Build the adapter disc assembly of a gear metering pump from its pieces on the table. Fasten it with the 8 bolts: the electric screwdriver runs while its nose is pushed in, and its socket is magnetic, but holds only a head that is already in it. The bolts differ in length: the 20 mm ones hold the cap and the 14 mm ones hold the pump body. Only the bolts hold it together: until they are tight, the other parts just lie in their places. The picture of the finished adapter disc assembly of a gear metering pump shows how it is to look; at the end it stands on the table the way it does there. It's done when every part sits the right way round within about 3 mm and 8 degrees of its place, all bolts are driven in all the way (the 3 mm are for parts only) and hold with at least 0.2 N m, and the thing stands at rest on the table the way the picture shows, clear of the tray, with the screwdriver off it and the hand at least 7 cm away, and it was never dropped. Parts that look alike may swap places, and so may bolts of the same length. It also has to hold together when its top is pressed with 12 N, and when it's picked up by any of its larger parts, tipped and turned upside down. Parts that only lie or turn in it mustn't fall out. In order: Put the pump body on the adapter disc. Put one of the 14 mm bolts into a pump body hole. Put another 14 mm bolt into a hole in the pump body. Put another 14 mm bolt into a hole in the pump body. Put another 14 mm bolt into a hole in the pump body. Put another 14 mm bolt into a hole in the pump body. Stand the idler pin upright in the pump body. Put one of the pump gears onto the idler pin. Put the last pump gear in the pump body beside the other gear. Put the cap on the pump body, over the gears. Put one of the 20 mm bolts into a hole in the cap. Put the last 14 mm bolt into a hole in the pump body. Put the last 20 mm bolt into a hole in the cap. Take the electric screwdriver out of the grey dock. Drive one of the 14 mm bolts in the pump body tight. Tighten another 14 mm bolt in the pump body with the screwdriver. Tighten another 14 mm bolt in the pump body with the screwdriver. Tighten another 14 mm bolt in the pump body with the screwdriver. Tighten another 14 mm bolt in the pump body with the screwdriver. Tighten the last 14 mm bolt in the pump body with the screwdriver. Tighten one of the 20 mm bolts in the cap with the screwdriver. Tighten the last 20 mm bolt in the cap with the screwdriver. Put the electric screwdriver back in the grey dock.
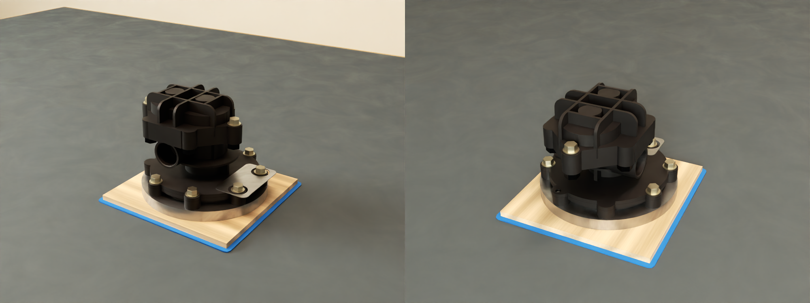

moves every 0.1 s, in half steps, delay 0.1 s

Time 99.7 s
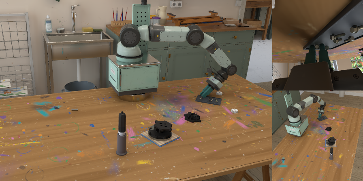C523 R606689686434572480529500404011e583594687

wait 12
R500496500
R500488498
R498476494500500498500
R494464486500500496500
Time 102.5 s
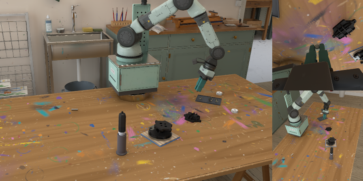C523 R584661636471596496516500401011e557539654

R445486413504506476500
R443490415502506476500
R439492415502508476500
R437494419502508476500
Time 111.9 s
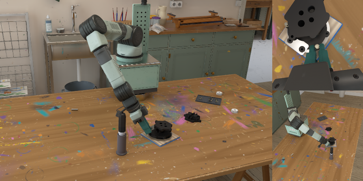C523 R519685566553585495491499400011e450573605

hold
hold
hold
hold
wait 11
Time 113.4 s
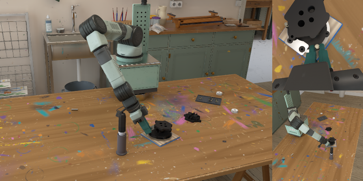C523 R519685566553585495491499400011e450573605

hold
hold
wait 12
R500502500502500500514
R500502500502500500506
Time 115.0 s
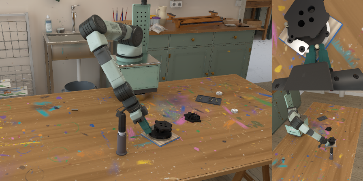C523 R519685566553585495491500400011e450573605

hold
hold
R500496500
R496492500
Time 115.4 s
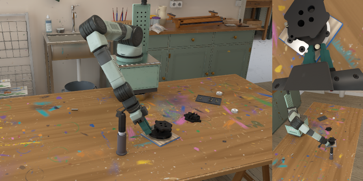C523 R519685566553585496491500400017e450573605

R492484502500500502500
R488476504500498504500
R494466508500494508500
R506456514500492516500
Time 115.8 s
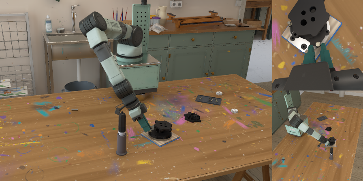C523 R517680567550586496493500400017e451567606

R526454526502486528505
R546454534502480538500
R562456543500476544500
R570456547498472548500
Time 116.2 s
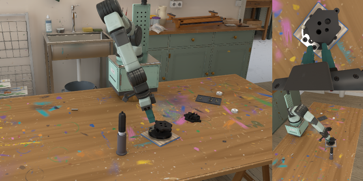C523 R528669575523597502509500400022e479547607

R574460549494472548500
R578464551492472548500
R576470551490472546500
R581472555488470544504
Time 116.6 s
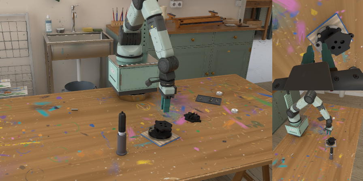C523 R542663585492600498528500404022e517536619

R577476555486472542503
R575480557484472538500
R577484561484470536500
R577488563482472532500
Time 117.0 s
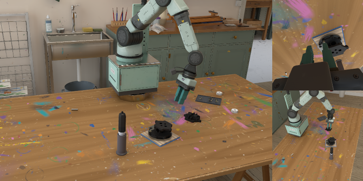C523 R559658597467592482548500412025e541536635

R579490567482472530503
R577492567482472528500
R579494569482472524504
R579496571482472522500
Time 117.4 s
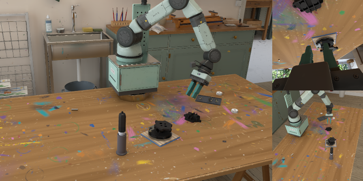C523 R576656612455580461565500424029e558542651

R577500573480470520500
R575506571482472518500
R573510575482472514500
R567514575484472512504
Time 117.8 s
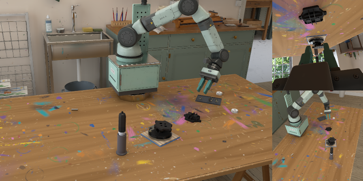C523 R594657630456566439582500442033e570552668

R563518577484472510500
R563520577486472508497
R563522581486472508500
R559526581488472506500
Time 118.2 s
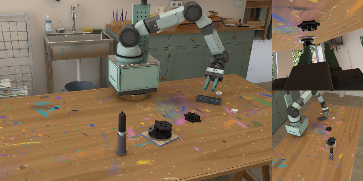C523 R606661645465557426591500458030e577563683

R557534583490472504500
R553540579490474502500
R551546581492474502500
R547548576494476502500
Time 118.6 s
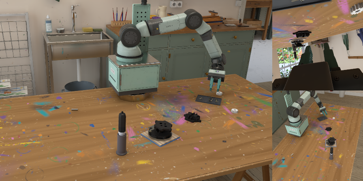C523 R618669663479550416597500476030e580577698

R541546566496480500500
R530542550498486500500
R518534530498490500500
R508524514
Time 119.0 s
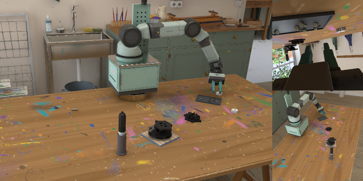C523 R624678674489548413599501488030e580589706

R504514504
hold
hold
hold
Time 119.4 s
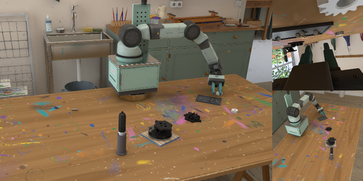C523 R625680675489548413599500488030e580591707

hold
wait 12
R500500500500498500496
R500504500
R502510498502498500489
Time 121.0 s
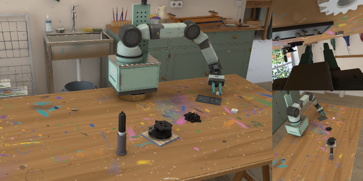C523 R625680675490548413599500489026e580591707

R504518498502496500500
R504522498500494500500
R502522498
R502518498500498500500
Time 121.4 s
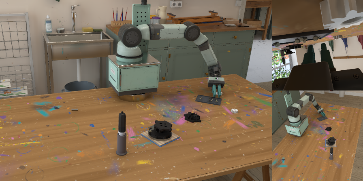C523 R626685674493549413600500492018e580594707

R500514498
R500508500500498500503
hold
hold
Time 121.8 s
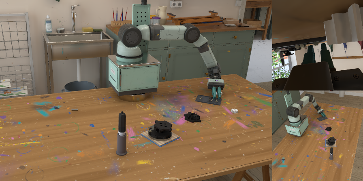C523 R626686674494549413600500493021e580596707

R500500500500500500495
hold
hold
hold
hold
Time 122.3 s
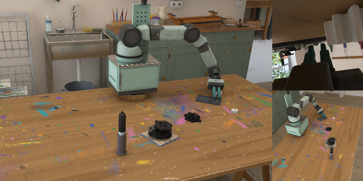C523 R626686674494549413600500493016e580596707

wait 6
R500502500
R500504500
R500506502
R500506502
R500506500500502498500
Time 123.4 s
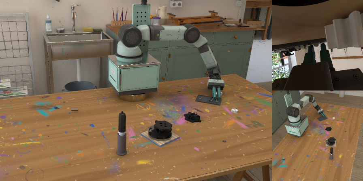C523 R626687674494549413600500493016e580597707

R500506500
hold
R498502500
R500502500
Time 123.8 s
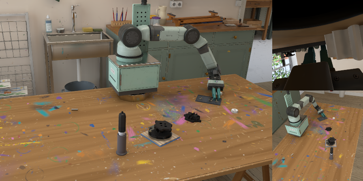C523 R626688674493549413600499492016e580598707

R500500500
R500500500
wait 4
R500500500500500500484
hold
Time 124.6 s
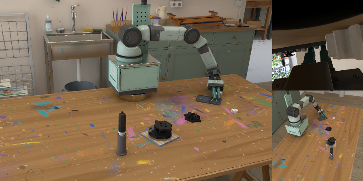C523 R626688674493549413600500492016e580598707

hold
hold
hold
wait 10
R500494500
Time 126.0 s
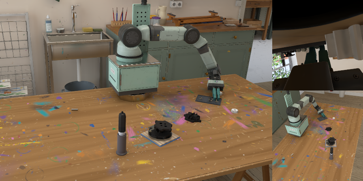C523 R626688674493549413600500492011e580598707

R500486498
R496476494500502500500
R488468486502506500500
R478462470502514500500
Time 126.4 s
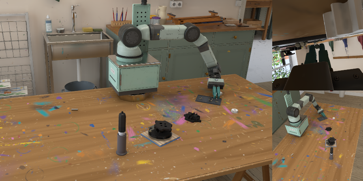C523 R624683672491549413599499489011e580592706

R468460454502522500500
R457464438504530500500
R447468427506536500500
R439472421506540498500
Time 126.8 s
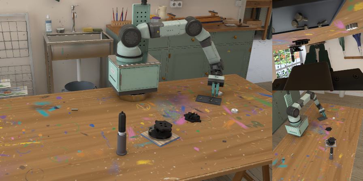C523 R614675658472552420594500466011e581582696

R435474417508542496500
R435480421510540496500
R433484423510542494500
R431486425512542492500
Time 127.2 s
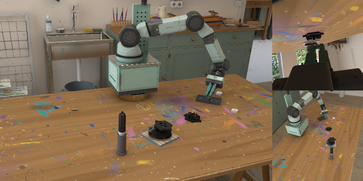C523 R601671643453558433582499442011e580572679

R431488425512542490500
R427488429512540488500
R423490431512542486500
R423490433512542482500
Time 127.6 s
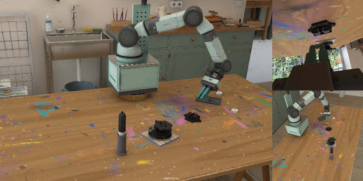C523 R585669627442568456560499420011e573562661

R423492435512542480500
R421496439512542478500
R419500441510542476500
R421502443508542472500
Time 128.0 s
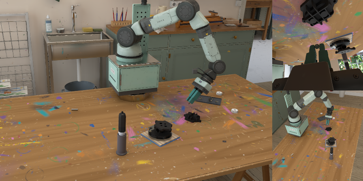C523 R568668614444581481532500405011e561552643

R421500441506544468500
R423500445504544468500
R423502447502542466500
R423504445498542462500
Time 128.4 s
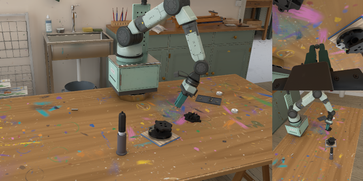C523 R551668601462593500499499400011e543544629

R421506443496544460500
R421508447492544460500
R421512447488544460500
R425516447484542458500
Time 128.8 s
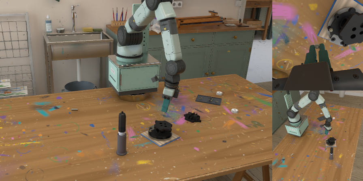C523 R534670590492600502466499406011e518538618

R428518449482540460500
R440524457482536466500
R456530464484528474500
R476532474488518484500
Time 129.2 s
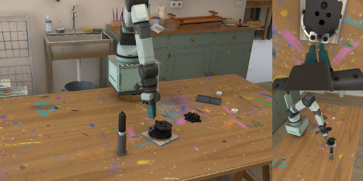C523 R521675580517598488443500418011e495542610

R488530480492512490500
R498520488
R502514494
hold
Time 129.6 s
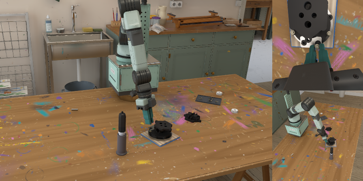C523 R520680577520597484438500421011e491546607

hold
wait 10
R500502500
R500504500
R500504500
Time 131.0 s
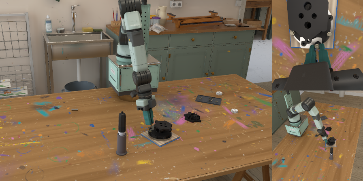C523 R520681577520597484438500421011e492547606

R500506500
R498508500
R498510500
R500508500
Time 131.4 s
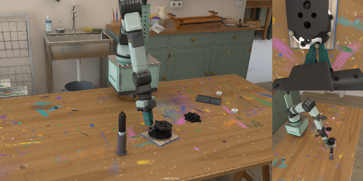C523 R520682577520597484438500421011e492548605

R500506500
R500504500
R500504500
hold
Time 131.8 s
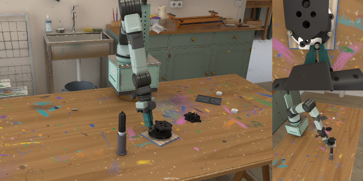C523 R520684577520597484439500421011e492549605

R500502500
hold
R500502500
R500504500
R500504498
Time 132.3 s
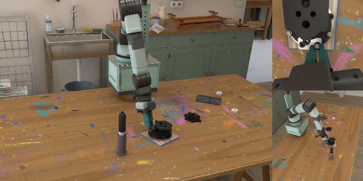C523 R520684577520597484438500421011e492550605

R498504498
hold
hold
hold
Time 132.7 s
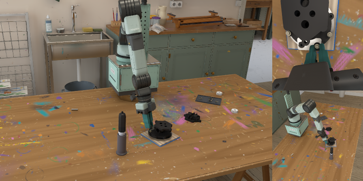C523 R520685577520597484439500421011e492550604

hold
hold
hold
hold
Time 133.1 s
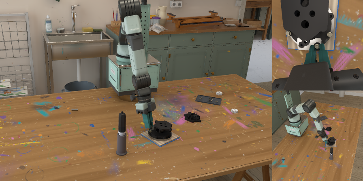C523 R520685577520597484439500421011e492550604

hold
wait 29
R500500500498500500515
R500500500498500500506
R500500500500500500500
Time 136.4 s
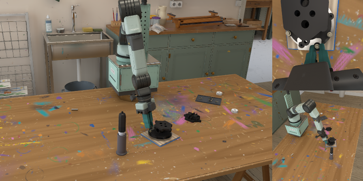C523 R520685577521596483439500421014e492550604

hold
R500498500
R498494502
R494488506
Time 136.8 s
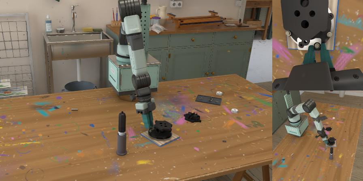C523 R519684577521597484439500421017e491550605

R492480510
R498472516500498500500
R512468524500494502500
R528466534502488502505
